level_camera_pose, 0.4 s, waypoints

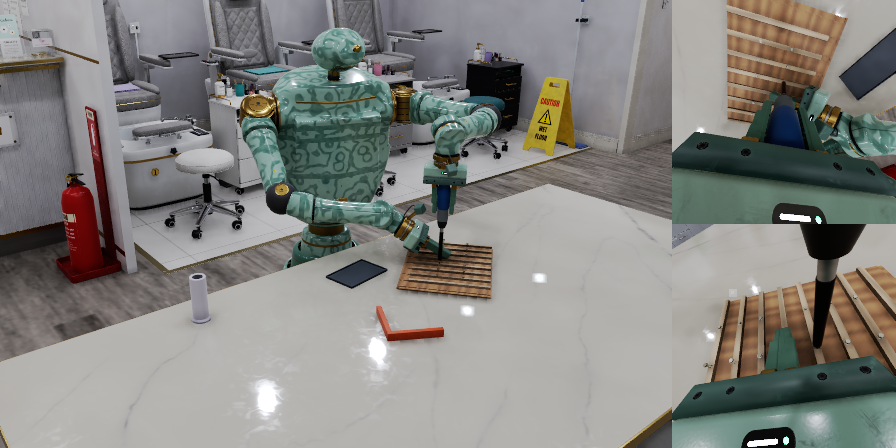R 306 784 1709, 85 48 -20, -22 0 -98, 0. L 285 635 1673, -1 100 -1, -98 0 22, 34. Base. Camera 816, 0 38 93, 100 0 0
R576696677585548480478500402000 L571659668499600499402500522034 B500500500

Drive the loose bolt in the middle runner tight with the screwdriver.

R576698677584550481477500403000 L571660668499600499402499522000
